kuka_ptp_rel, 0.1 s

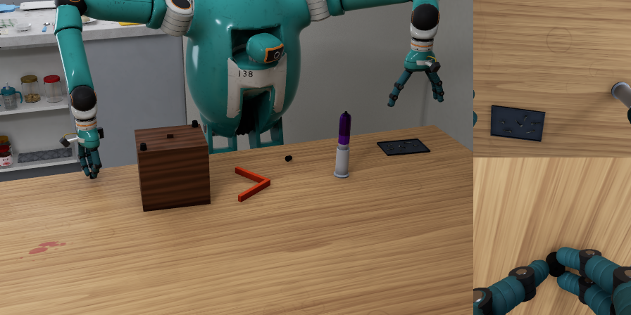R joints 74 106 -115 106 -83 39 -13, 257 -555 796, 0 0 -100, -93 -36 0, 6, tips 0 -11 145, 12 12 146, -12 11 146. L joints 97 79 -86 90 -76 84 -59, 491 361 1012, 0 1 -100, 0 -100 -1, 126, tips 0 75 145, 12 -74 147, -12 -74 147. Torso joints 482. Base. Camera 1937 -558 1650, -86 23 -45, 26 96 -1

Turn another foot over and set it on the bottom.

R: PTP_REL {A1 1.29, A2 2.09, A3 1.80, A4 1.60, A5 0.09, A6 3.22, A7 0.10}
R: GRIP(0.0)
